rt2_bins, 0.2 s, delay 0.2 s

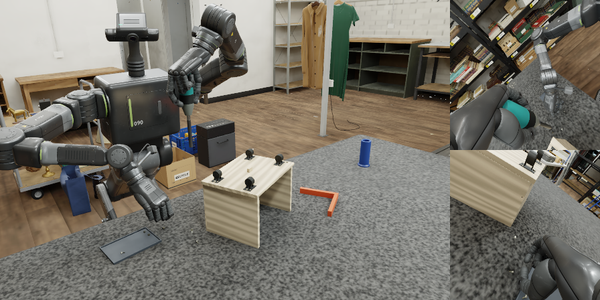R 471 -149 48, -14 13 -98, 95 31 -10, 1, tips 18 35 106, 18 59 108, 7 43 74, -10 40 66, -21 39 60. L 519 -58 399, 0 1 -100, 11 99 1, 29, tips 15 -20 124, 23 -64 126, 7 -64 125, -10 -43 56, -22 -42 51. Base. Camera 1336 -492 600, -77 53 -35, 57 82 -4

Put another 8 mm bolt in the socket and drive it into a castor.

0 127 128 120 124 123 135 253 128 128 128 128 128 128 128 128 128 128 128 128 128 128 128 128 128 128 128 128 128 217 128 128 128 128 128 128 128 128 128 128 128 128 128 128 128 128 128 128
